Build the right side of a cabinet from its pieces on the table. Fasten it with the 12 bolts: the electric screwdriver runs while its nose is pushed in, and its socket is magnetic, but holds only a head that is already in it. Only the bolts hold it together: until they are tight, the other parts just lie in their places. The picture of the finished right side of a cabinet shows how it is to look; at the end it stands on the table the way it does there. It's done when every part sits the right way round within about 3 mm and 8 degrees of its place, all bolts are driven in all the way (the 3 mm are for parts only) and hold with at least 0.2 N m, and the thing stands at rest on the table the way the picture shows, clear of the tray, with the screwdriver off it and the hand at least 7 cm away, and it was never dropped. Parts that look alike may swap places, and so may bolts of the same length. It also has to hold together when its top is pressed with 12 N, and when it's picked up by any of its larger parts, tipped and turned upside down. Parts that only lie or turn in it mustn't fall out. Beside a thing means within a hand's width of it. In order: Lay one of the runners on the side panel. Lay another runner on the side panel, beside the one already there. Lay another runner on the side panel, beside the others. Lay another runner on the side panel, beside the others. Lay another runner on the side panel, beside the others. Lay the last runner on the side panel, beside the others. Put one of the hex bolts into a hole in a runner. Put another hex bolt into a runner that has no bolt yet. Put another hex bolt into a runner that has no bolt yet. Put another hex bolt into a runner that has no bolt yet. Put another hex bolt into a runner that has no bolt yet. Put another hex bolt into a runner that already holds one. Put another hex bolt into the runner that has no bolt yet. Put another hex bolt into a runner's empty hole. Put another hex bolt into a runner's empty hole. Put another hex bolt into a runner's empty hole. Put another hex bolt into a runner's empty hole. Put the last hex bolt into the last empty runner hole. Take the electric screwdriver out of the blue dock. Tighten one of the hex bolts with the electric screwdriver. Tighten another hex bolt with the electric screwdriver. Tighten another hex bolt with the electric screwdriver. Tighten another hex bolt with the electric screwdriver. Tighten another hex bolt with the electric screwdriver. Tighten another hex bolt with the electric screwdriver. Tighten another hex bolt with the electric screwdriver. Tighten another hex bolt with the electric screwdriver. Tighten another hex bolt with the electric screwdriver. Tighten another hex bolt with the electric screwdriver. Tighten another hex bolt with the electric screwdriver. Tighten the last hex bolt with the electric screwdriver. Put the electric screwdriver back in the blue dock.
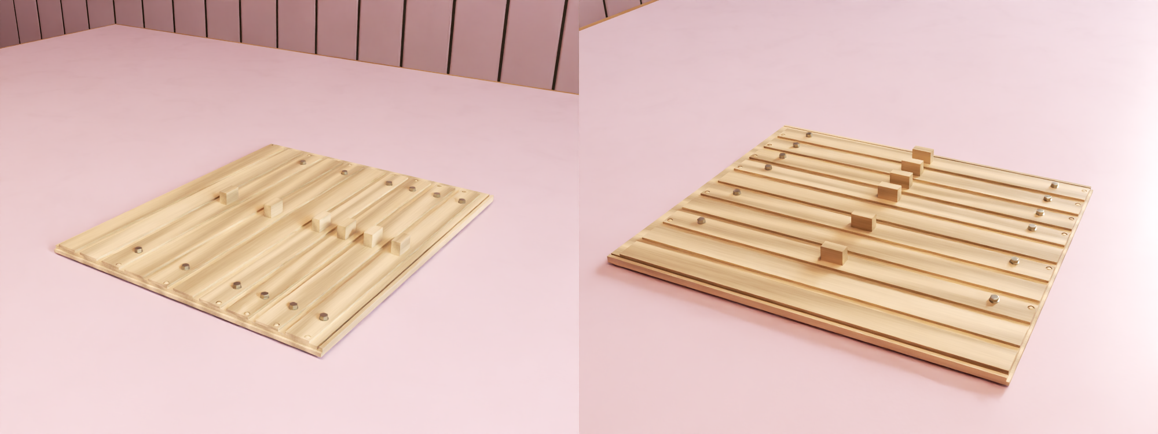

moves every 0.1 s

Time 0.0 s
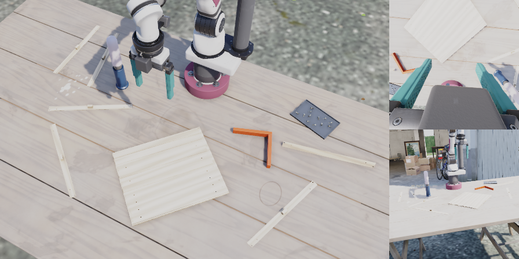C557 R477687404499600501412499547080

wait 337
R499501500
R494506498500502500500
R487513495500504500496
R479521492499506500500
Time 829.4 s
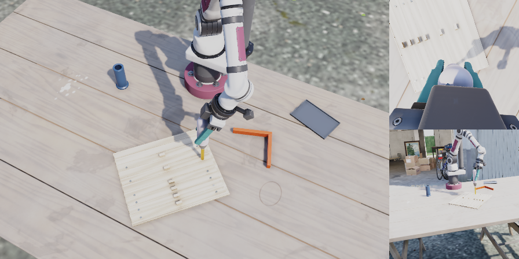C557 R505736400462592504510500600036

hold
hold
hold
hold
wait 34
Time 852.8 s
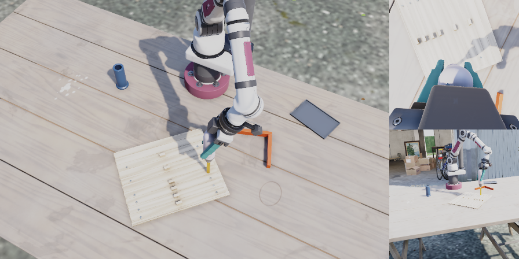C557 R509736388461592504512501599036

R492499501499500494500
R489499501499500492500
R487501502499500491500
R486503502499500491500
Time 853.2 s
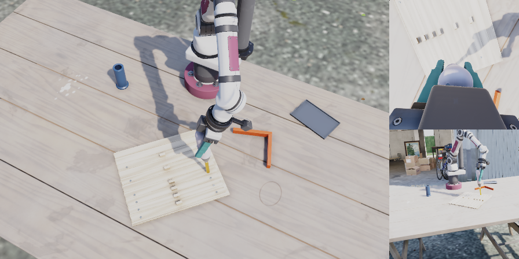C557 R506736389472596503512500599036

R486504501499500491500
R485504501499501491500
R485505502499500491500
R486505502499500492500
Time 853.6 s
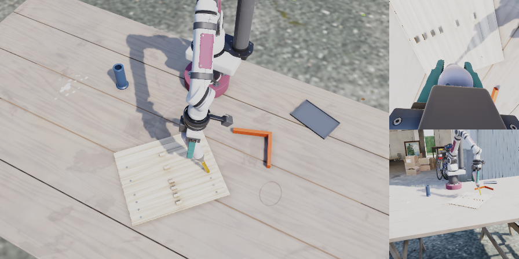C557 R499738389494600501512500599035

R487504501499500493500
R489504501500500494500
R491504501500500495500
R495501501
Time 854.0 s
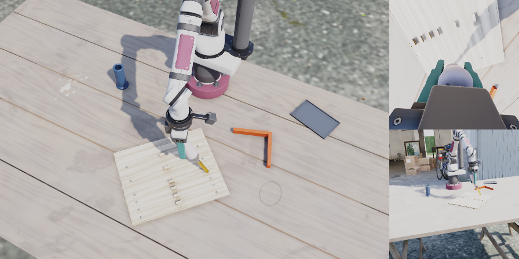C557 R494739390505600500512499599036

R499496500
R505489498501501506500
R511484496501501510500
R519483493502500515500
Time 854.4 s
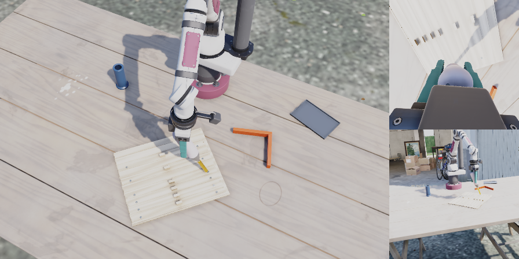C557 R496736389498600501513499599036

R526483490502500519500
R530484489502500520500
R529487489502500518500
R522493492502500513500
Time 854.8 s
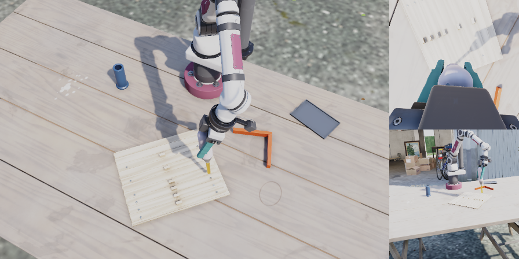C557 R508729384468595504513500599036

R513497495501500508500
R506499498500500504500
hold
hold
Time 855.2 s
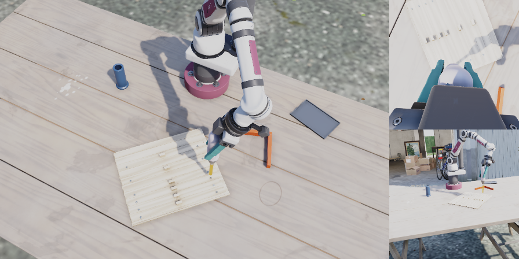C557 R512729383460592505514500599035

hold
hold
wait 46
R500502498
R500505497
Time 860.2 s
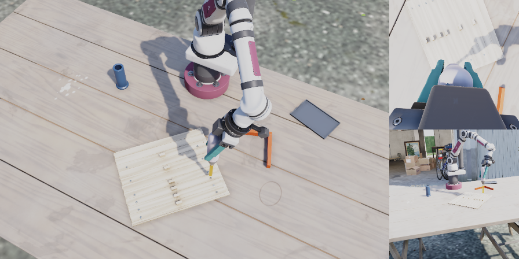C557 R512730382461592505514500599035

R501507498
R501506500
R500504500
R500503500
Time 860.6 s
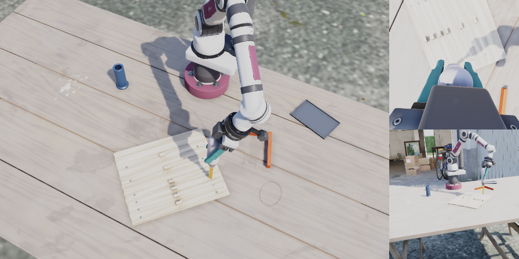C557 R512733382461592505514500599035

R501502500
R501502500
hold
R500501500
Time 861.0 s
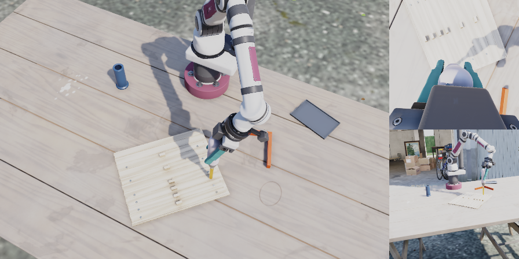C557 R512734382461592505514500599035

hold
R500502500
R500503500
R500503500
R500504500
